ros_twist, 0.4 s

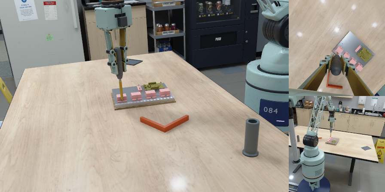R 426 -589 180, 0 0 -100, -93 37 -1, 31. Base. Camera 1488 57 550, -83 -42 -38, -43 90 -6

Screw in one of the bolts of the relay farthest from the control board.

twist: {linear: {x: 0.000, y: 0.000, z: -0.008}, angular: {x: 0.00, y: 0.00, z: 0.00}}
gripper: {position: 0.000}
cmd_vel: {linear: {x: 0.000, y: 0.000}, angular: {z: 0.000}}
